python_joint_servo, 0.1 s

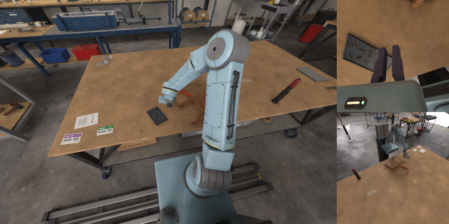R joints 19 36 37 123 -74 36 -100, 514 53 76, 22 -9 -97, -36 -93 0, 11. Torso joints 454. Base. Camera 13 170 674, 60 -12 -79, -20 -98 0
arm.servo_j([0.330, 0.629, 0.648, 2.145, -1.293, 0.631, -1.744])
arm.gripper.move(0.011)
torso.move(0.454)
base.move(0.000, 0.000, 0.000)

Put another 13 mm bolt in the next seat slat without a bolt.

arm.servo_j([0.368, 0.714, 0.806, 2.108, -1.164, 0.762, -2.107])
torso.move(0.456)
